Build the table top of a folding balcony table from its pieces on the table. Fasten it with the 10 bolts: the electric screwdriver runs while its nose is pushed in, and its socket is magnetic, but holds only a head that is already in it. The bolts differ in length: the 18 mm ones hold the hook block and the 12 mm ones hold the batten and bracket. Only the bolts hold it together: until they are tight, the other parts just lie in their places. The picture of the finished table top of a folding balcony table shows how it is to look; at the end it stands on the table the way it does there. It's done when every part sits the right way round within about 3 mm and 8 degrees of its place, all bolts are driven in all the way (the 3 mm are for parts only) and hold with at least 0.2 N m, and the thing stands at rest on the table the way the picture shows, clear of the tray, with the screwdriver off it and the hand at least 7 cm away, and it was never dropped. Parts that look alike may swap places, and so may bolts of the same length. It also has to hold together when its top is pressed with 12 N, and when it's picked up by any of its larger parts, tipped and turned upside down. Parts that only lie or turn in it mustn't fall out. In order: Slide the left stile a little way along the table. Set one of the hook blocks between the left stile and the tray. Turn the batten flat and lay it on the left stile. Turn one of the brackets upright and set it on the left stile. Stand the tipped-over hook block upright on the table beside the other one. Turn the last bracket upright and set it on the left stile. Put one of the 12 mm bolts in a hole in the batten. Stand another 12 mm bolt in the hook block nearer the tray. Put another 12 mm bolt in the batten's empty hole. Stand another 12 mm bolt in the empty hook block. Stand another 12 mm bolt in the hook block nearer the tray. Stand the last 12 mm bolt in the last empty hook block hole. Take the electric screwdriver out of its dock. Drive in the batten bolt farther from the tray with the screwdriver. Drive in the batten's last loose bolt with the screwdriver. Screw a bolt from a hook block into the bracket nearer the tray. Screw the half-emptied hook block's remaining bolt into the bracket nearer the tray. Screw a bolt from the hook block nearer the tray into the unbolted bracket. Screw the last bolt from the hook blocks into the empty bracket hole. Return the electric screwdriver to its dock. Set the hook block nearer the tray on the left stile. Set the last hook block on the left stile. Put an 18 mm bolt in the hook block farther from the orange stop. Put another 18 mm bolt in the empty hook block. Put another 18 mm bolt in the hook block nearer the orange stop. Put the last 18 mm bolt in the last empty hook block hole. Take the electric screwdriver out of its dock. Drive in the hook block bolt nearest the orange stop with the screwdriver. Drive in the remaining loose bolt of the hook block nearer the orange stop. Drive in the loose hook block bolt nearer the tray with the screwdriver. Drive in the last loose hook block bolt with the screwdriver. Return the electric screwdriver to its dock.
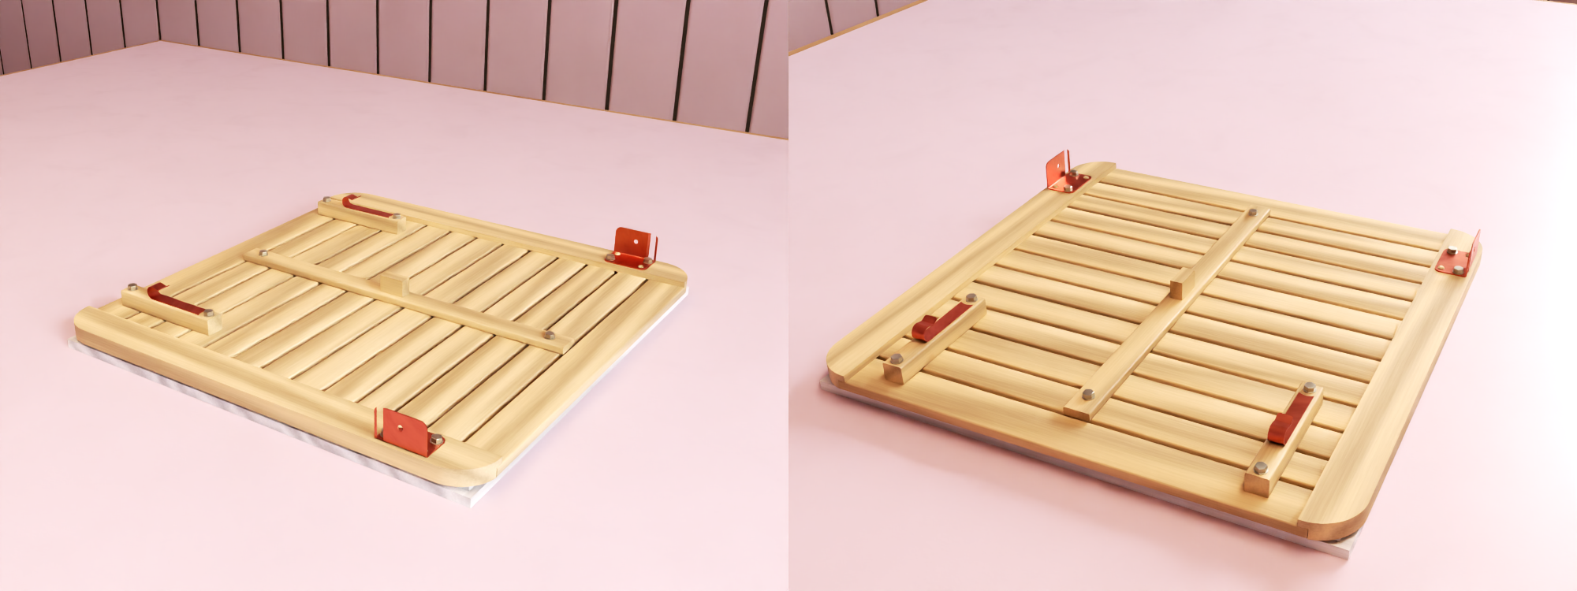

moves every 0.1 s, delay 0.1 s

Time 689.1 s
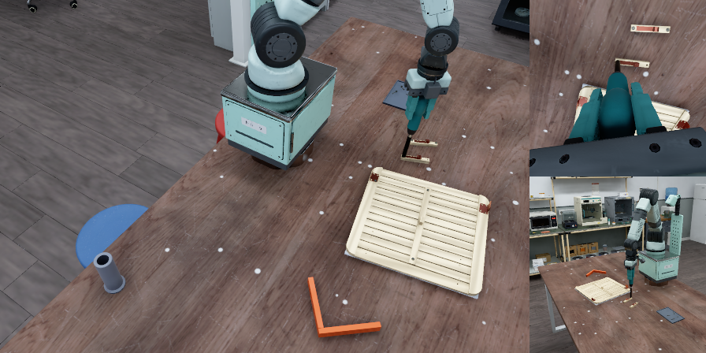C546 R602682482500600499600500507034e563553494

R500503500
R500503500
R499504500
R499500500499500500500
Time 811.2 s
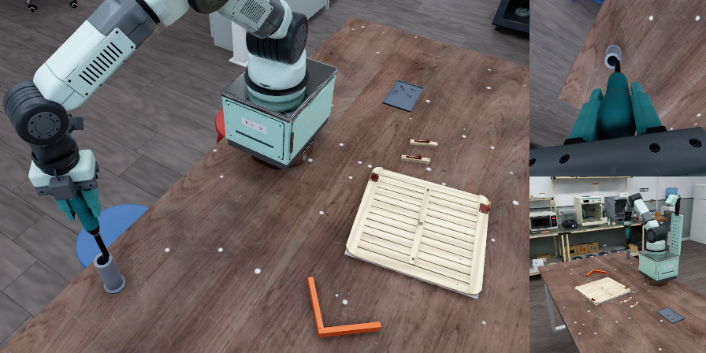C546 R416658381501600500598499518034e474567428

R501543500
R501535501
R501526500
R501519500
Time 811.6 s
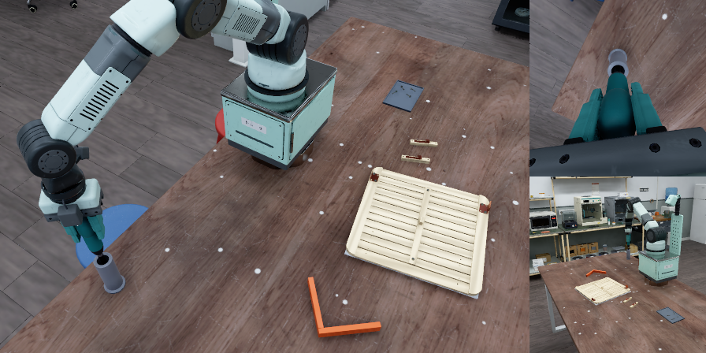C546 R414676381500600500598500518034e469575424

hold
hold
R500499500
hold
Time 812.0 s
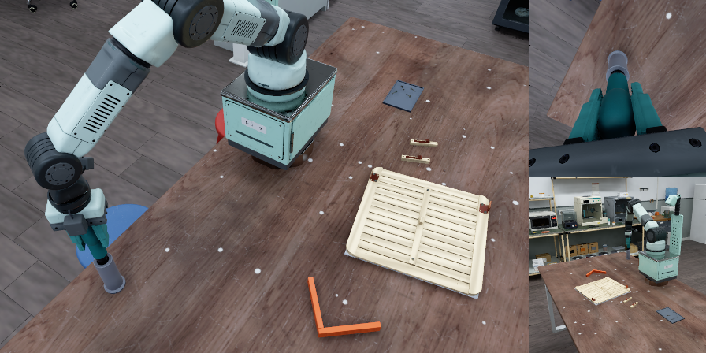C546 R415681380500600500598500518034e468577423

hold
hold
R500501499
R500503499
R500505499
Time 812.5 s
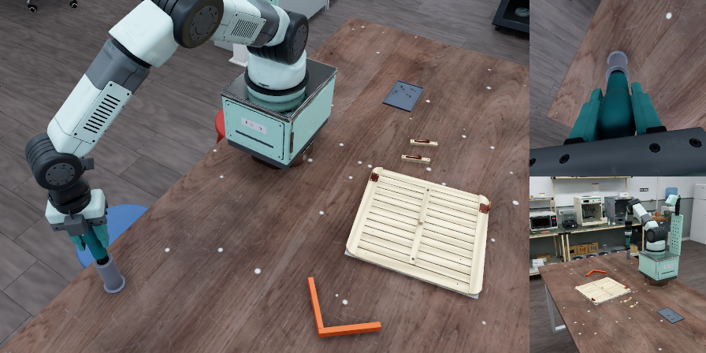C546 R415681380500600500598500518034e468578423

R500505499
R500505500
R500505500
R500504500
